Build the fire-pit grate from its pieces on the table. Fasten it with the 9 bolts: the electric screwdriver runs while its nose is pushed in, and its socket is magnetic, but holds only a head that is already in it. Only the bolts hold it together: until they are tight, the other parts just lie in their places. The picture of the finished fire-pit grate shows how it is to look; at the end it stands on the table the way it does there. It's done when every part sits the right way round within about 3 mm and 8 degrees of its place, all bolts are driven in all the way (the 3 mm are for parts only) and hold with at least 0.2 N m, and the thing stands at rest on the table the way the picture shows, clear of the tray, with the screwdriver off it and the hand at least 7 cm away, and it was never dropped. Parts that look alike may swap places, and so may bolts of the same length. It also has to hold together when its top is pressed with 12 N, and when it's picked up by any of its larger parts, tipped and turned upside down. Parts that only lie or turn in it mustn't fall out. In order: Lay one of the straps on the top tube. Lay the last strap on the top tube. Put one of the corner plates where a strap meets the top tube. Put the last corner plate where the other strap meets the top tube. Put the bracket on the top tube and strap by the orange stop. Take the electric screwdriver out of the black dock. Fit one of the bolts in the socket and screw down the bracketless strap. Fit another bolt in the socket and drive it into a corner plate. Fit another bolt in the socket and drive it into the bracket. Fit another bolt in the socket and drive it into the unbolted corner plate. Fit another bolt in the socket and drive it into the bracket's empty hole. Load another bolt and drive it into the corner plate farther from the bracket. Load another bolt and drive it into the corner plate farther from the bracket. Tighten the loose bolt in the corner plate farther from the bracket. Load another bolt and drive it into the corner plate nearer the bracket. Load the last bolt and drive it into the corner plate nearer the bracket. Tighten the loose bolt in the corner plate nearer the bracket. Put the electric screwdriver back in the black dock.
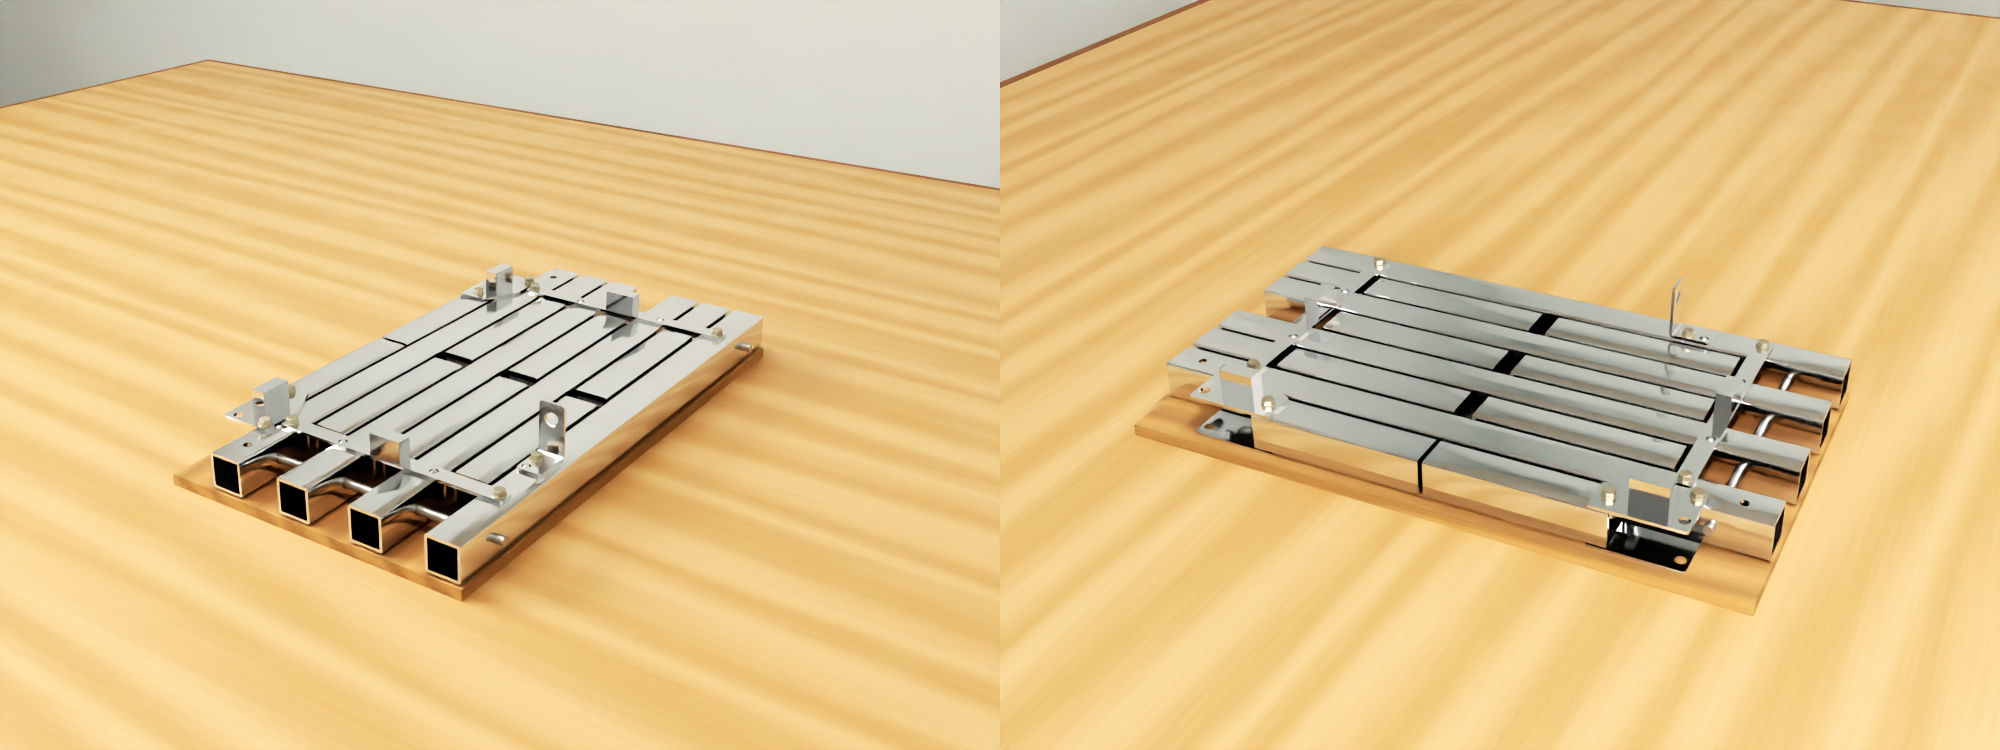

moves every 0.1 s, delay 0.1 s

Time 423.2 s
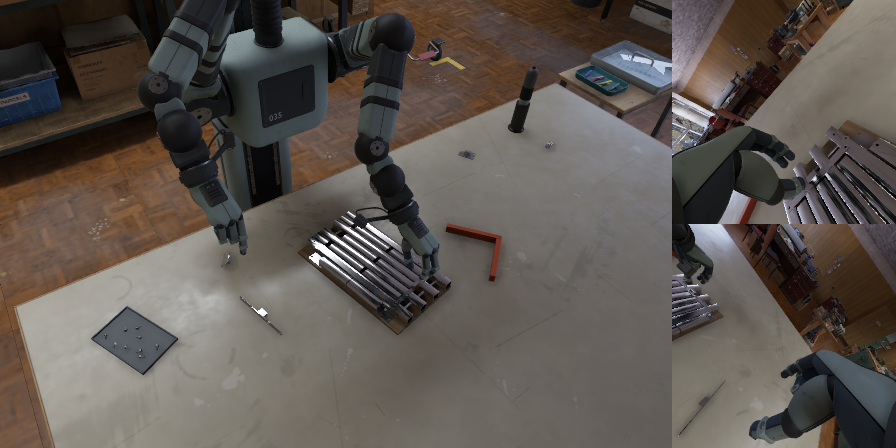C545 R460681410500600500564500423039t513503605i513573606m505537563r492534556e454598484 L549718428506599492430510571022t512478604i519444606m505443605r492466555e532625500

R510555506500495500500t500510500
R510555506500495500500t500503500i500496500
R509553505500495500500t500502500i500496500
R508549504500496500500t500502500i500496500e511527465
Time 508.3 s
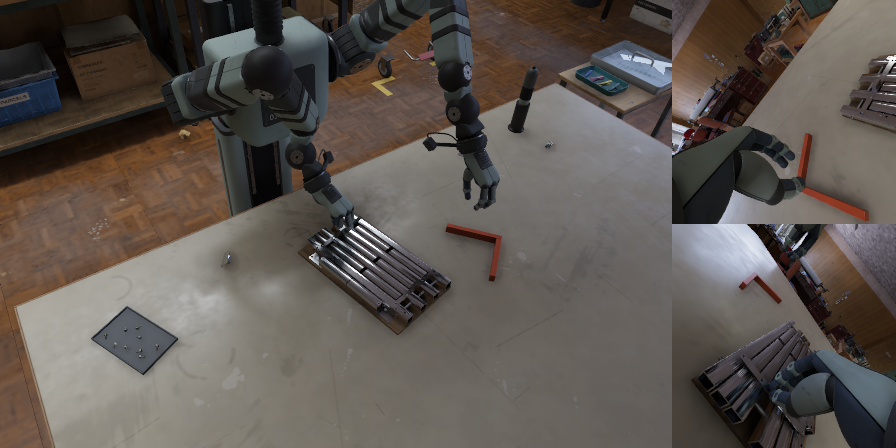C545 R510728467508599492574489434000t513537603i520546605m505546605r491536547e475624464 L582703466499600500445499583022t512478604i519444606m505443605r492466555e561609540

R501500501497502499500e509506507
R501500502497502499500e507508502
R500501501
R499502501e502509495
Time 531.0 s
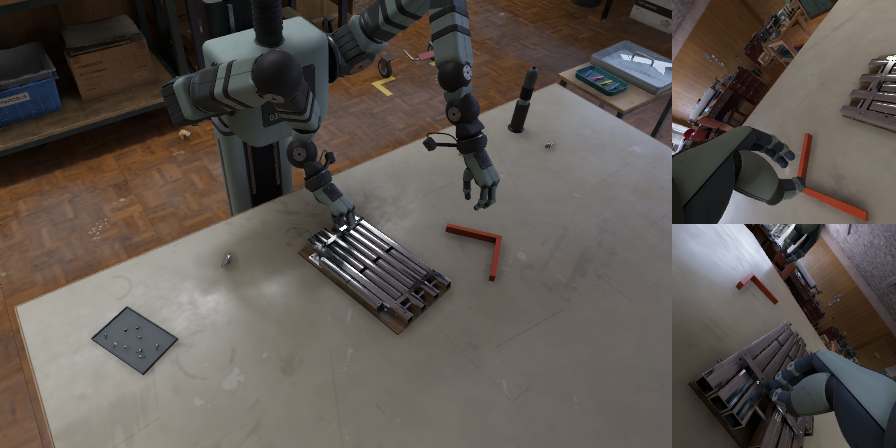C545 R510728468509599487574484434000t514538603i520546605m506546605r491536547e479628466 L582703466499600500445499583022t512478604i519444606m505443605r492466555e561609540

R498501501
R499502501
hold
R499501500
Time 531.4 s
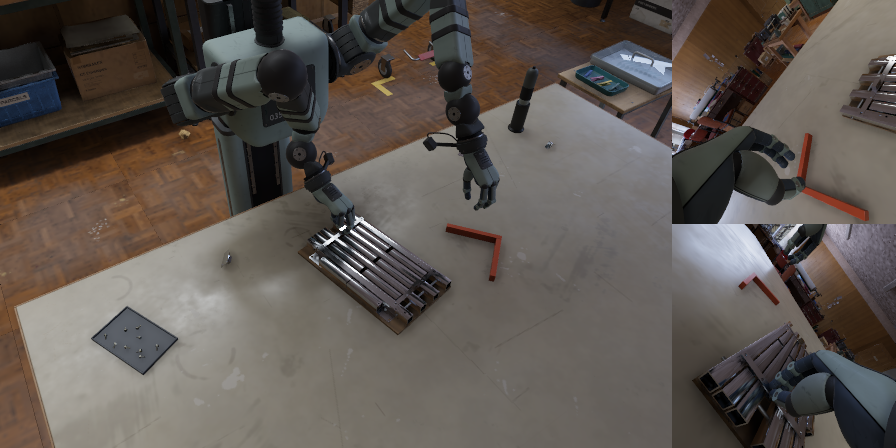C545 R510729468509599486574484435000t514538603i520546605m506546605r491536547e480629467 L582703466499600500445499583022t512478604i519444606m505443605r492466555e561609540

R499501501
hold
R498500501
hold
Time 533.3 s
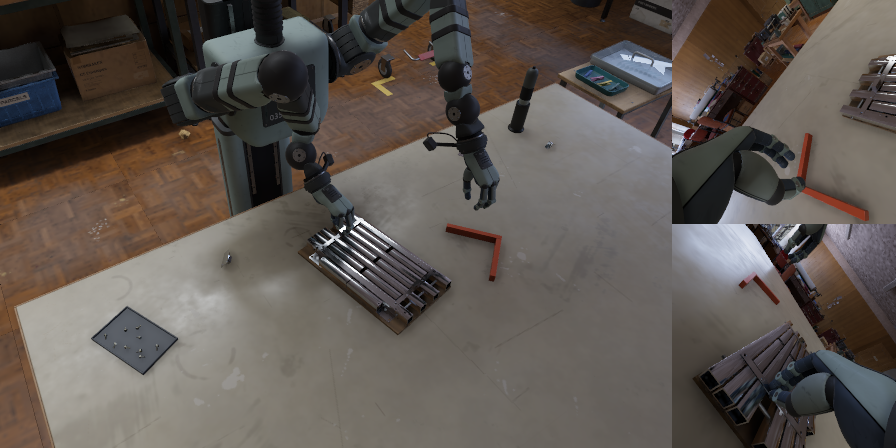C545 R510729468509599486574484435000t514537603i520546605m506546605r491536547e481629468 L582703466499600500445499583022t512478604i519444606m505443605r492466555e561609540

hold
Rt501509496i498493498m499493497
Rt500509496i499494498
Ri499495498
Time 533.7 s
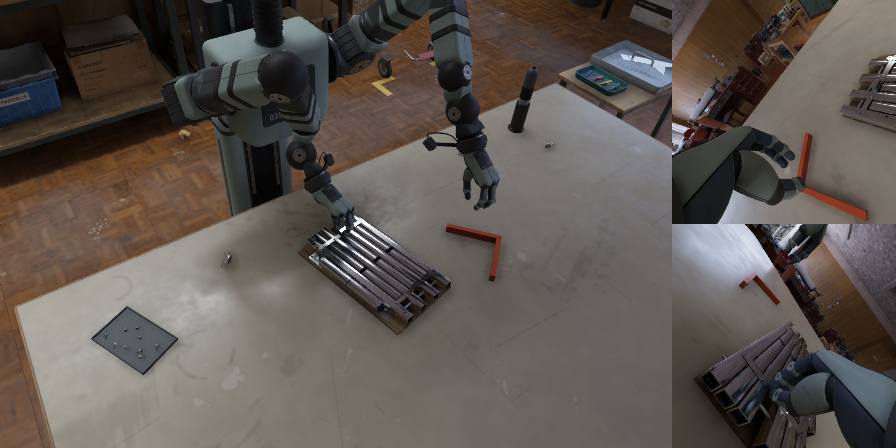C545 R510729468509599486574484435000t514538603i519544605m506547605r491536547e481629468 L582703466499600500445499583022t512478604i519444606m505443605r492466555e561610540

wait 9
Rt501509496
hold
hold
hold
hold
hold
hold
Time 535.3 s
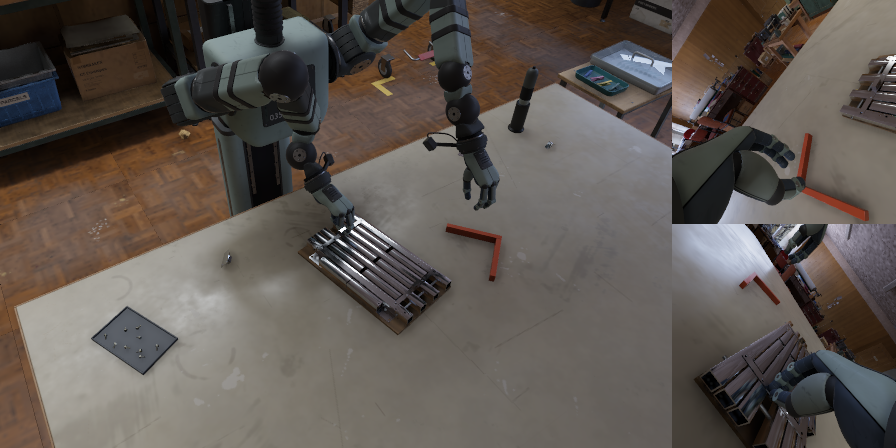C545 R510729468509599486574484435000t514538603i520544605m506547605r491536547e481629468 L582703466499600500445499583022t512478604i519444606m505443605r492466555e561609540

hold
hold
hold
hold
hold
hold
hold
hold
hold
hold
hold
hold
hold
Rm499492496
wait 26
Rt501505498i499497499m500495498
Rt500501500i500499500m500499500
Rt500499500i500501500m500501500
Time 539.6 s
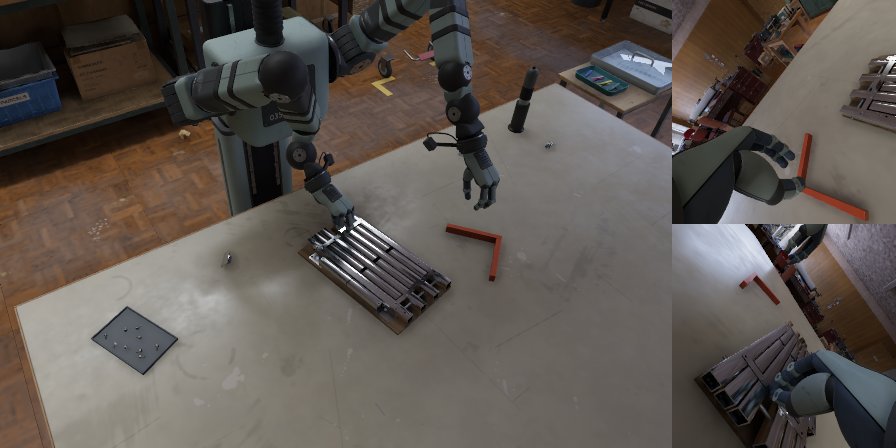C545 R510729468509599485574484435000t514538603i520544605m506547605r491536547e481629468 L582703466499600500445499583022t512478604i519444606m505443605r492466555e561609540

R499501500
Rt500499500i500503500m500501500
Rt500498500m500501500
Rt500498500i500504501r500500501
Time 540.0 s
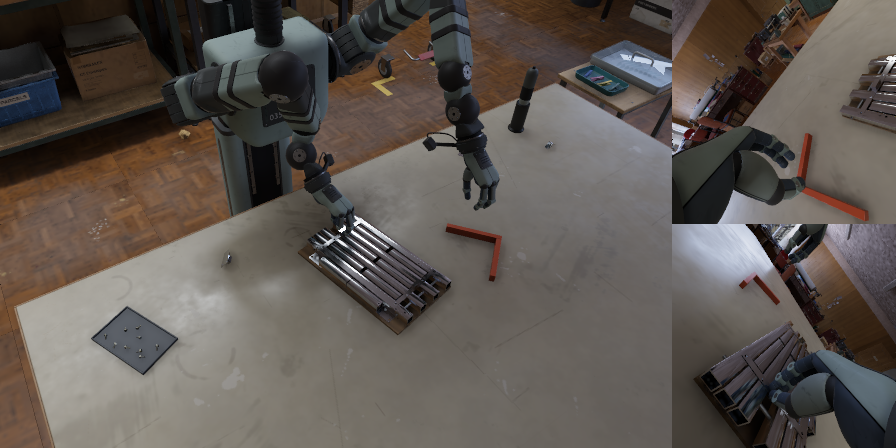C545 R510729468509599486574484435000t513536603i520545605m506549606r491536547e481629467 L582703466499600500445499583022t512478604i519444606m505443605r492466555e561610540

hold
Rt500498500i500505501m500502500
Rt500495501i501508501m500503500r500499502
Rt500494501i501509501r500499504
Rt499494501r500499505
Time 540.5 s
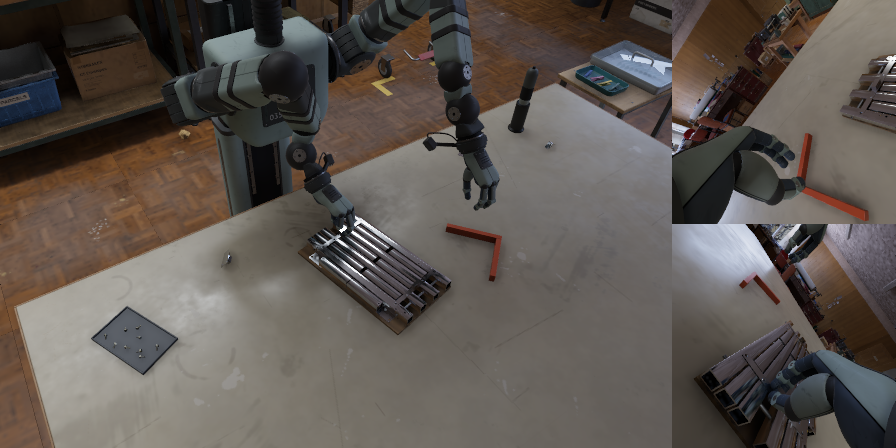C545 R510729468509599486574484434008t513531604i520552605m506551606r491535549e481629467 L582703466499600500445499583022t512478604i519444606m505443605r492466555e561610540

Rt499495501i500502500m500501500r501499505
Ri500499500r501499504
Rt500496501i499500500m500503500
Rt500495500i500502500m500504500
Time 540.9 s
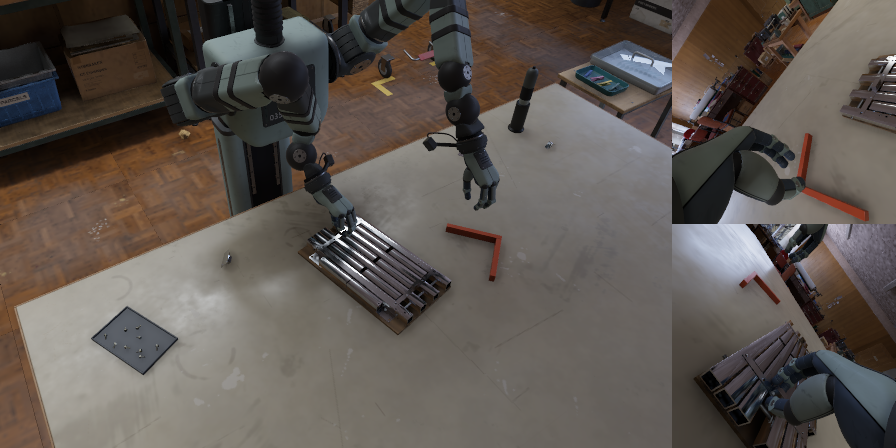C545 R510729468509599486574484435014t512527604i520554605m506552606r492534554e481629467 L582703466499600500445499583022t512478604i519444606m505443605r492466555e561609540

hold
Ri500502500
hold
hold
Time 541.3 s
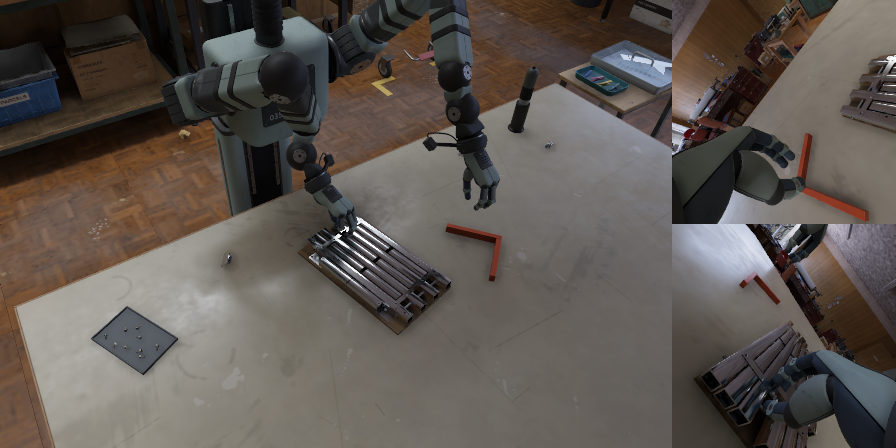C545 R510729468509599486574484435021t512522604i520557605m506556606r492534555e481629467 L582703466499600500445499583022t512478604i519444606m505443605r492466555e561609540

hold
R499497500
R499494500
R498491500
R498487500
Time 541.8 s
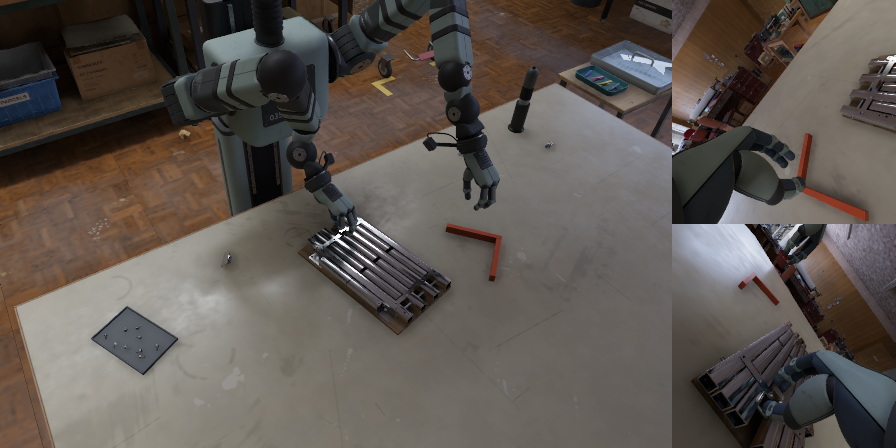C545 R510727468509599486574484435021t512522604i520557605m506556606r492534555e479627467 L582703466499600500445499583022t512478604i519444606m505443605r492466555e561609540

R499481501
R499479501e483485493
R498481501
R498486501
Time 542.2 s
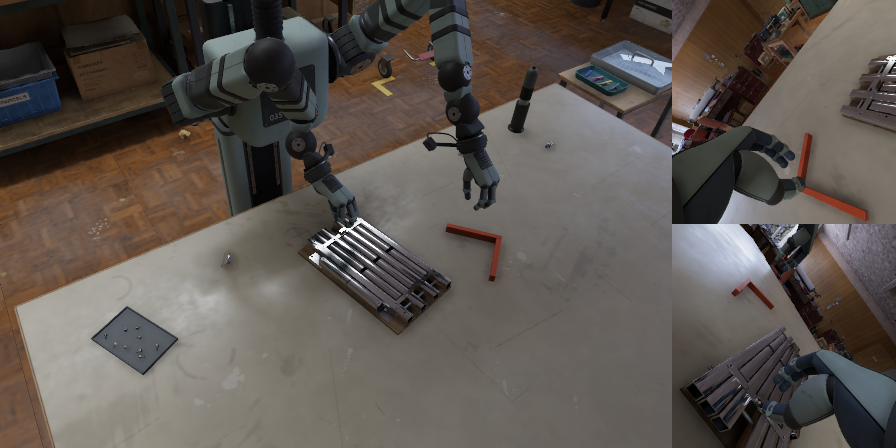C545 R510720468509599486574484435021t512522604i520557605m506556606r492534555e474621466 L582703466499600500445499583022t512478604i519444606m505443605r492466555e561610540

hold
R499498501
hold
hold
hold
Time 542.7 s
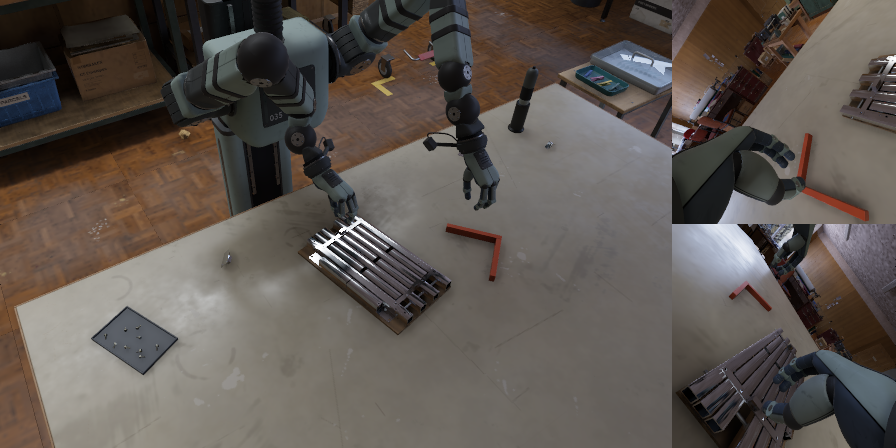C545 R510718468509599486574484435021t512522604i520557605m506556606r492534555e472620466 L582703466499600500445499583022t512478604i519444606m505443605r492466555e561610540

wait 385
B500503500
B500512500
B499525500
B498538500
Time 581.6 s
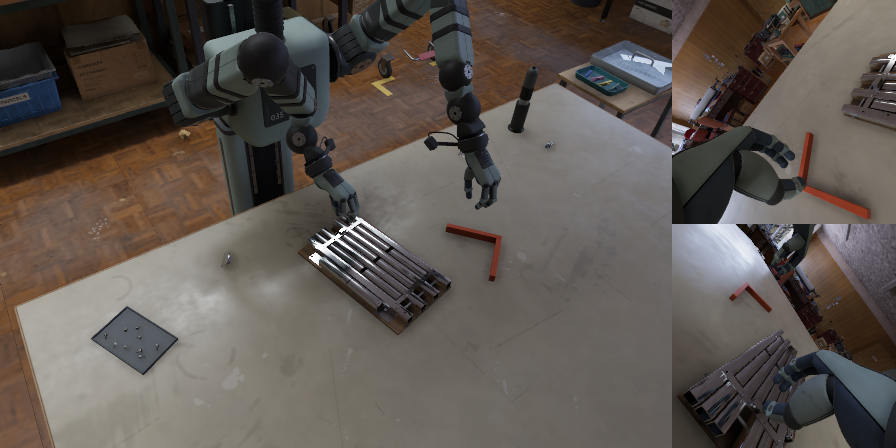C545 R513718470510599486574484434021t512522604i520557605m506556606r492534555e476620469 L585703468500600501445499583022t512478604i519444606m505443605r492466555e564610543

B498549501
B498555501
B498556501
B498552500
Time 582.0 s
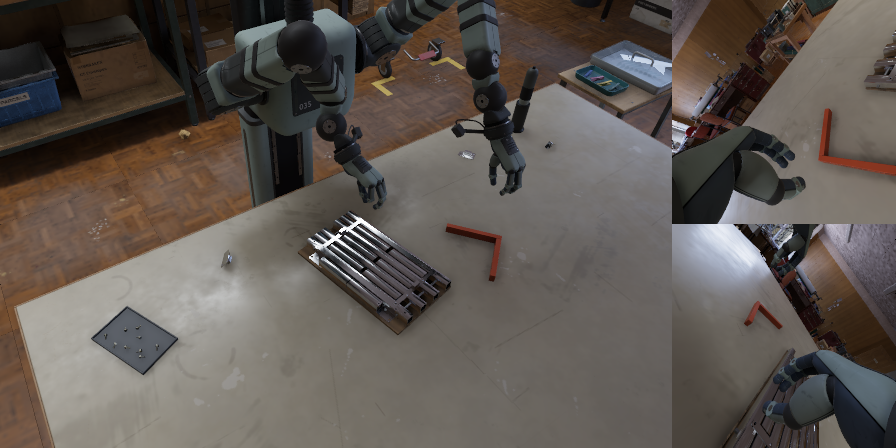C545 R532718484509599485574484435021t512522604i520557605m506556606r492534555e494620481 L605704482499600500445499583022t512478604i519444606m505443605r492466555e582610556

B499545500
B499534500
B499521501
hold
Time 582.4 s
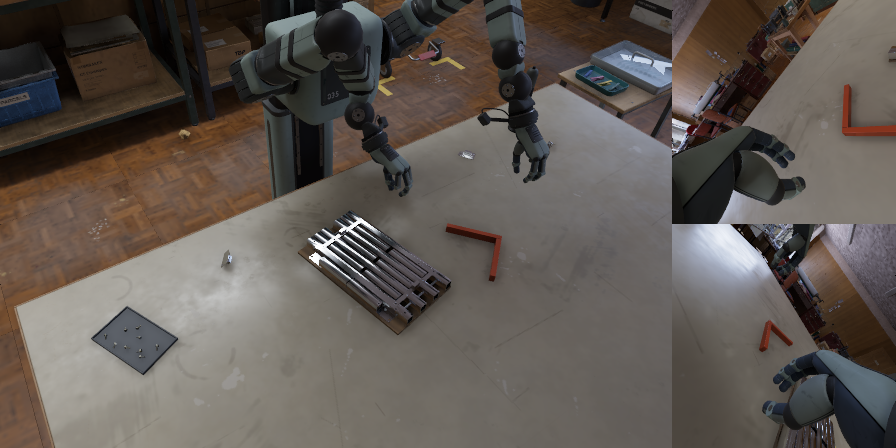C545 R545718492509599485574484435021t512522604i520557605m506556606r492534555e506620490 L617704490499600500445499583022t512478604i519444606m505443605r492466555e594610564

hold
hold
hold
hold
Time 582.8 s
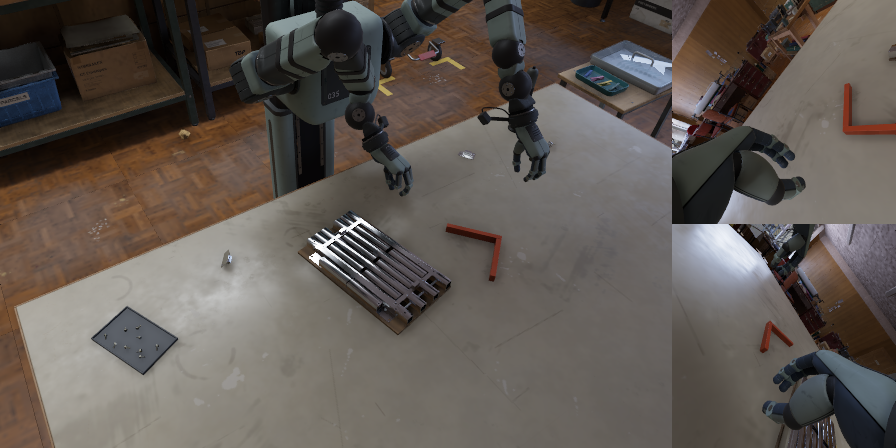C545 R544718492509599486574484435021t512522604i520557605m506556606r492534555e506620490 L616703490500600501445499583022t512478604i519444606m505443605r492466555e594610564

hold
hold
hold
hold
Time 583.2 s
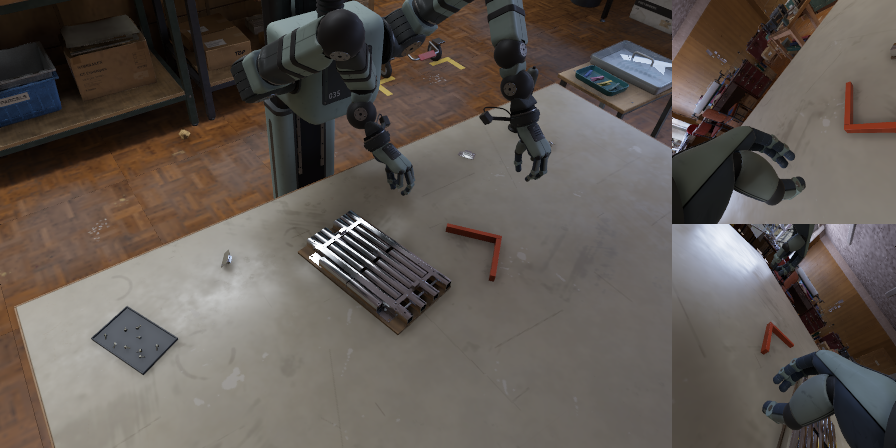C545 R544718492509599486574484435021t512522604i520557605m506556606r492534555e507620490 L617703490499600500445499583022t512478604i519444606m505443605r492466555e595610565

hold
hold
hold
hold
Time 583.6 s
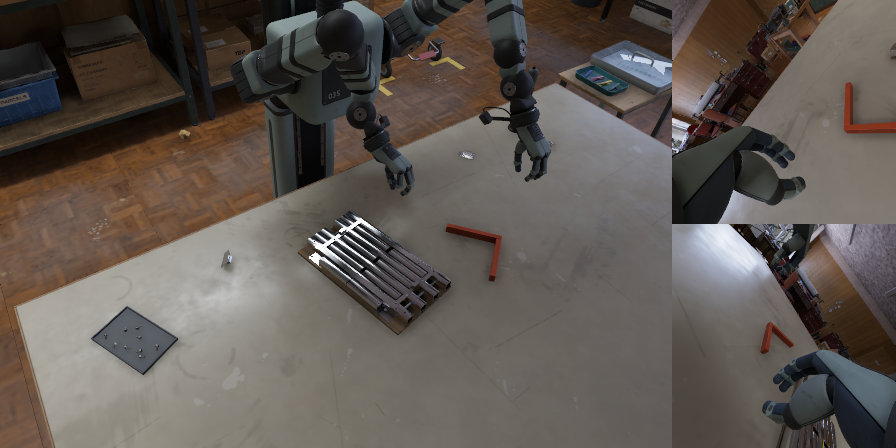C545 R544718492509599486574484435021t512522604i520557605m506556606r492534555e507620490 L617703490499600500445499583022t512478604i519444606m505443605r492466555e595610565

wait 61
Ri500501500
Rt500494501i499508501m499496497
Rt500483502i497519502m499484483
Rt500473500i497527500m499480467
Rt500473498i494525497m499485465
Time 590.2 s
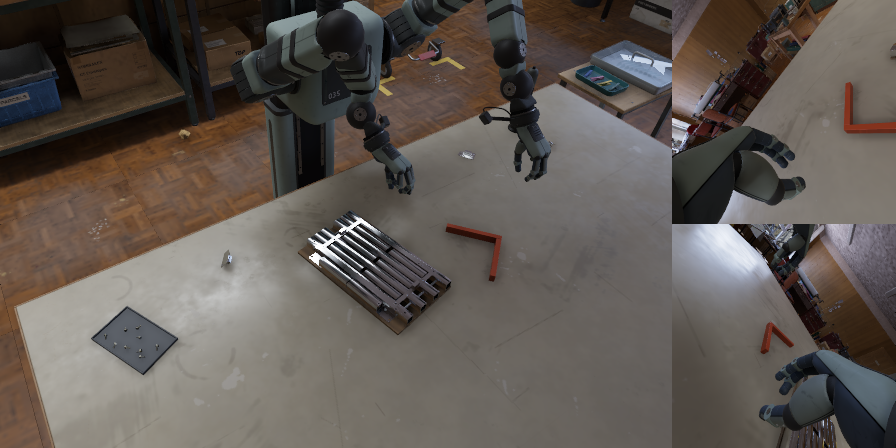C545 R544718492509599486574484435037t512508606i518574608m505541590r492534555e507620490 L617703490499600500445499583022t512478604i519444606m505443605r492466555e595610565

Rm500495474
Rm501499490
Rm501500496
Rm501501497
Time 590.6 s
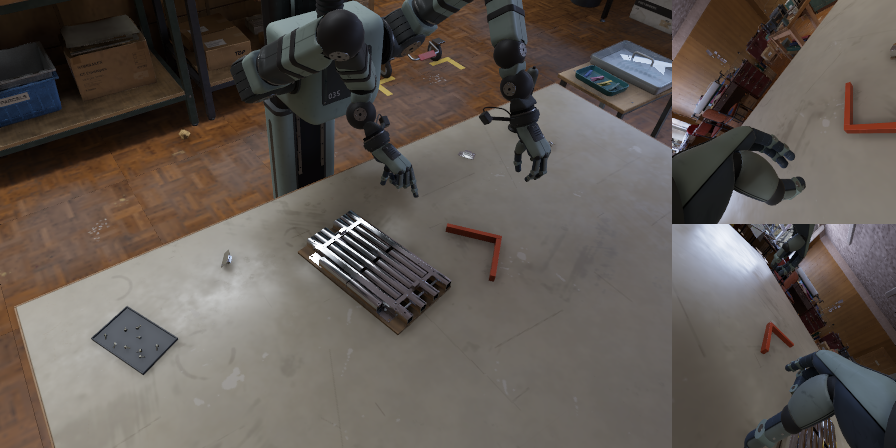C545 R544718492509599486574484435060t512490603i513589604m505536563r492534555e507620490 L617703490499600500445499583022t512478604i519444606m505443605r492466555e595610565

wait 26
R499498500
R498489497500503500500
R496479492500508500500
R493477480501516500500
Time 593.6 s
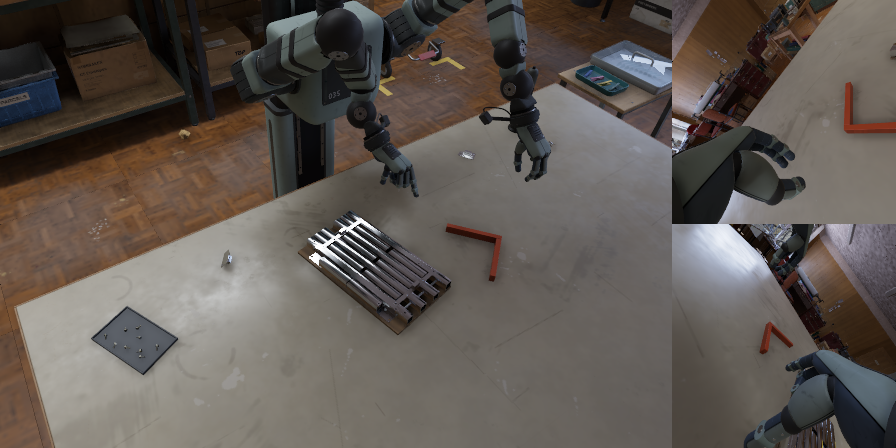C545 R544715491509599485572484433060t512490603i513589604m506537562r492534555e503616490 L617703490499600500445499583022t512478604i519444606m505443605r492466555e595610565

R491480467501523500500t501501500i500499500e481482503
R489483461501528500500t500504501i499495501
R487485463501530500500t500505501
R484488467501531501500t500508501i500494501e495494504
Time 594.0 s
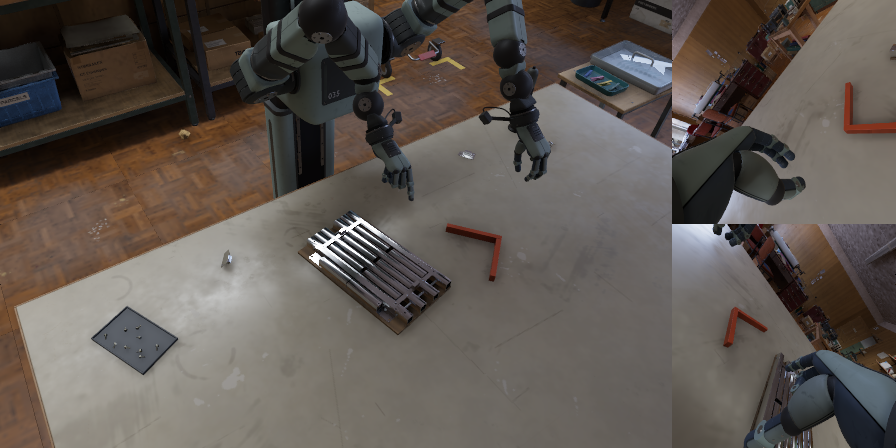C545 R540707478503599485545485412057t513492604i513586604m506537562r492534555e497610491 L617703490499600500445499583022t512478604i519444606m505443605r492466555e595610565

R482491469501530500500i500493501e498493509
R481493471501530500500t500505500i500493500
R479495473501530500500t500504500i500494500e503500503
R478497475501530500500t500504500i500495500e505501504
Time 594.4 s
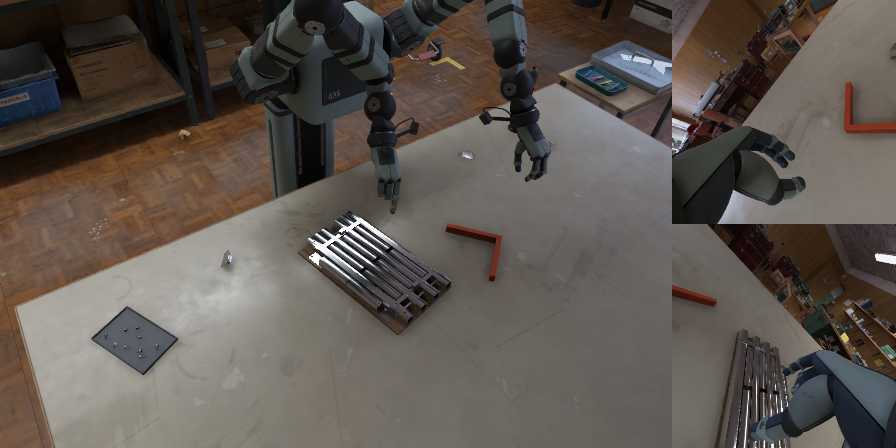C545 R533704465497599487503487401045t513500605i513578605m506537562r492534555e496609493 L617703490499600500445499583022t512478604i519444606m505443605r492466555e595610565

R478498477501530499500t500504500i500494500
R478498479501530499500t500504500i500494500
R477499481501530500500t500504500i500495500e507505499
R477499482501530500500i500495500
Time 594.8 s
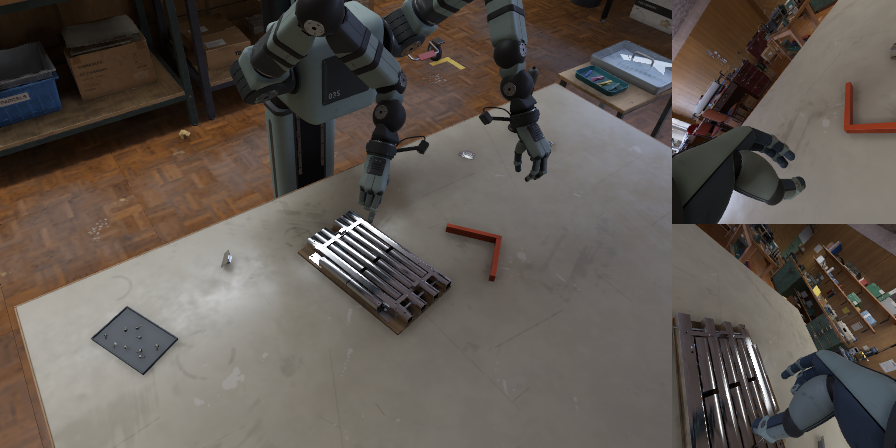C545 R524703456493599491460489409037t513504605i513571605m506537562r492534555e498610493 L617703490499600500445499583022t512478604i519444606m505443605r492466555e595610565

R478499483500530499500t500503500i500495500
R476500484500530499500t500503500i500495500e506508495
R475501485500530499500t500503500i500495500
R474500486500530499500t500504500i500495500
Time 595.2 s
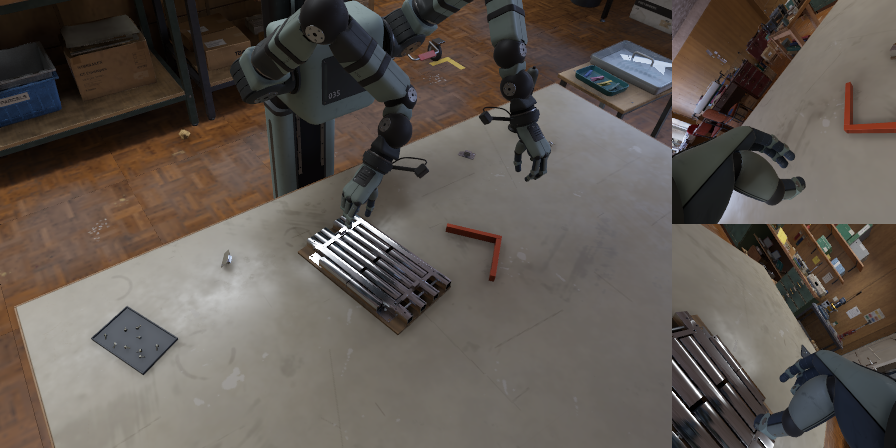C545 R515703448491599496425490434031t513508605i513566605m506537562r492534555e500613490 L617703490499600500445499583022t512478604i519444606m505443605r492466555e595610565

R473500487501530499500t500504500i500495500e501509490
R473501488500530498500t500504500i500495500
R473502490500530498500t500504500i500495500e499509489
R471503492500530499500t500505500i500495500
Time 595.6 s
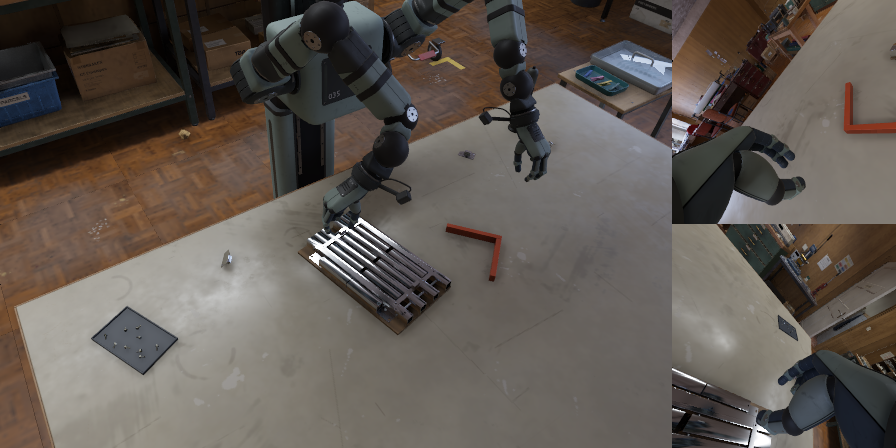C545 R503704443493600500403493478023t513512605i513559605m506537562r492534555e498616485 L617703490499600500445499583022t512478604i519444606m505443605r492466555e595610565

R471502493500530499500t500505500i500495500e495509485
R471503495500530499500t500505500i500495500
R472504496499530499500t500505500i500495500e491508485
R471505496499530499500t500505500i501495500
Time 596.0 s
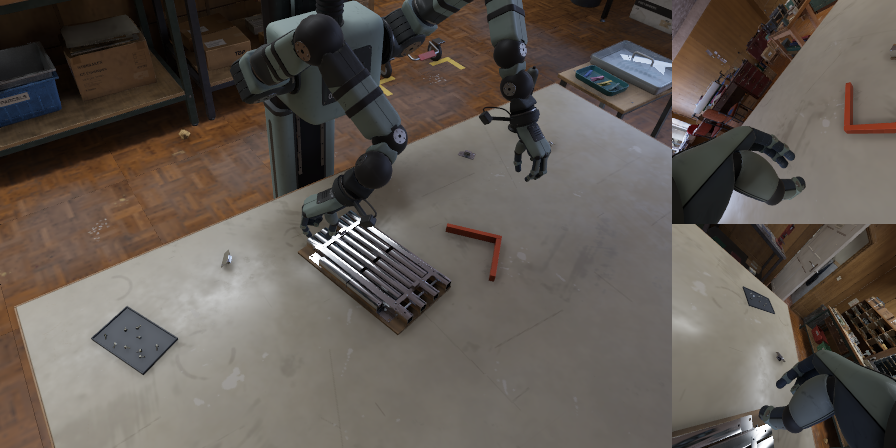C545 R493705440495600503401494516015t513517605i513554605m506537562r492534555e495619479 L617703490499600500445499583022t512478604i519444606m505443605r492466555e595610565

R471504496499530499500t500505500i501495500
R470504498499530499500t500505500i501495500e479507482
R469505501499530499500t500505500
R468506503499530499500t500505500
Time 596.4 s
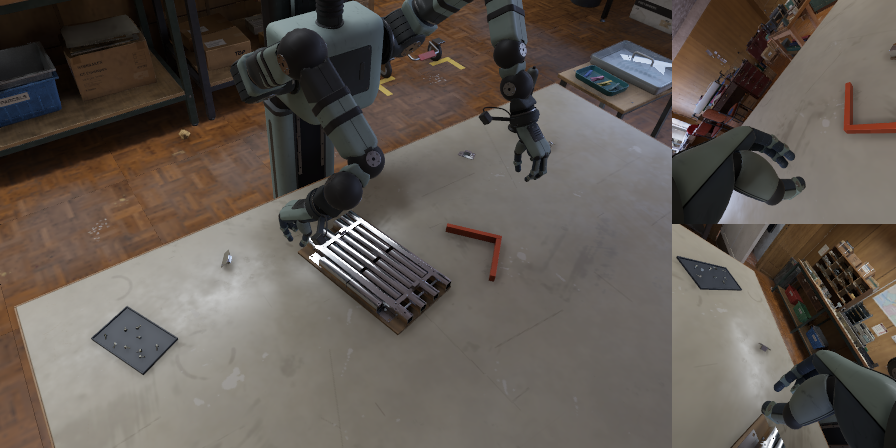C545 R481707439497600503418496557007t513523605i514548606m506537562r492534555e485621471 L617703490499600500445499583022t512478604i519444606m505443605r492466555e595610565

R467508504499530499500t500506500
R466509506499529500500t500506500e458505485
R465510508499529500500e455503490
R466511511499529500500t500505498i500495498
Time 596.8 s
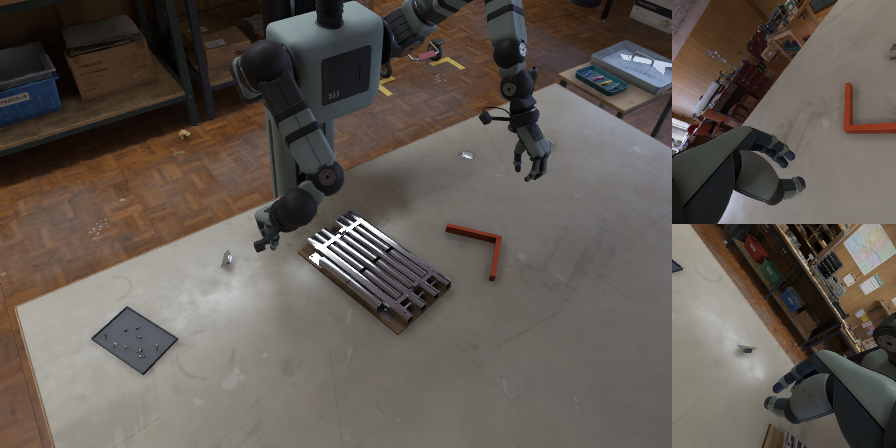C545 R466711441499600502454498589000t513530605i514547605m506537562r492534555e466623465 L617703490499600500445499583022t512478604i519444606m505443605r492466555e595609565

R467512513498528500500t500509497i501490497m500500497r500500498
R469513514498525500500t500501500i500501500m499500500r500500501
R471514514499522500500t499499501r500500501
R476516512500517500500
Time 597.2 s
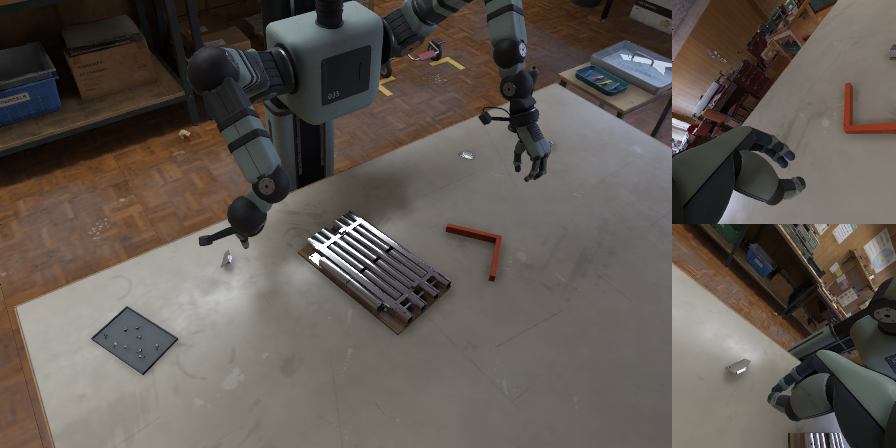C545 R454716445500600500486500599000t513533604i514544605m505537561r492534555e442627464 L616703490500600500445499583022t512478604i519444606m505443605r492466555e595610565

R482517510500513500500m500500501
R490516507499508500500
R495513504499504500500
R499507502
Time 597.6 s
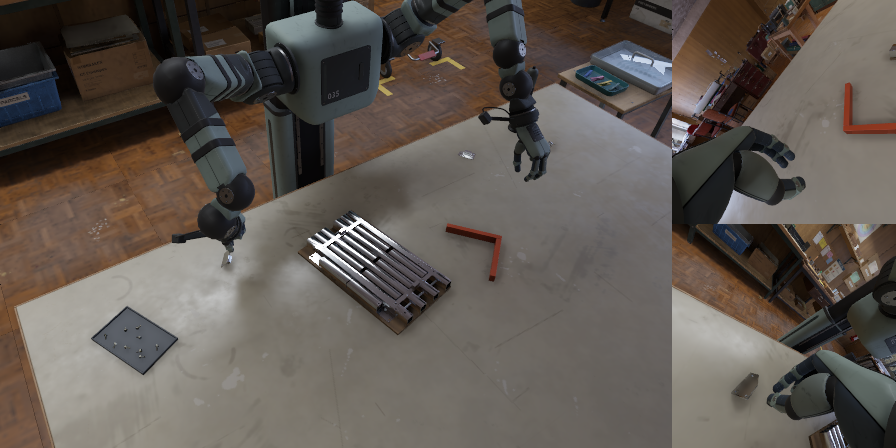C545 R448723448500600500503500600000t512532605i514547605m505537563r492534556e432632465 L616703490500600501445499583022t512478604i519444606m505443605r492466555e595610565

R500502502500501501500
hold
hold
hold
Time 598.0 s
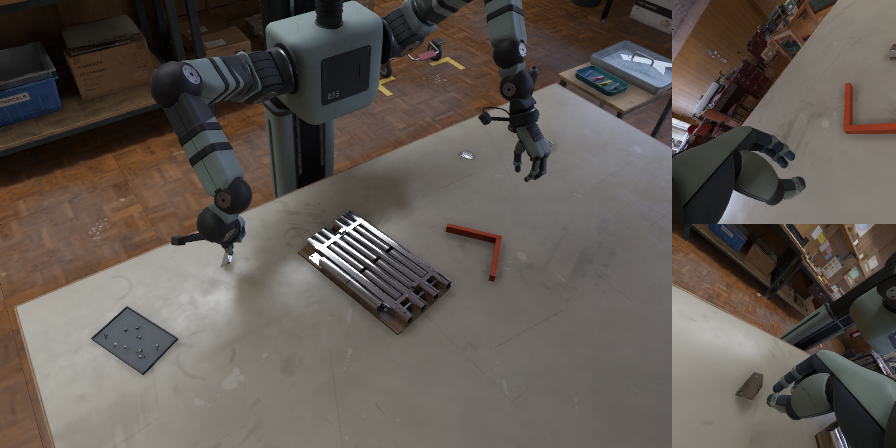C545 R447725448500600500504500600000t512532605i514547605m505537563r492534556e432633465 L616703490500600501445499583022t512478604i519444606m505443605r492466555e595610565

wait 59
R500501501
R500506501
R500511502
R501513501500501499500
